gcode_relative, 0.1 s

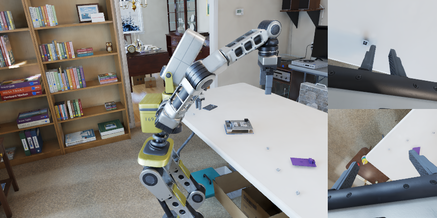R 441 -231 1277, 0 0 -100, -1 100 0, 110. L 121 656 834, 0 0 -100, 62 -79 0, 30. Base. Camera 261 -1206 1580, -20 91 -37, 98 19 -8

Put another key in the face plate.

T2 G91 G1 X-11.2 Y7.9 Z-4.7 A0.2 B-0.1 C-1.8 S29.7
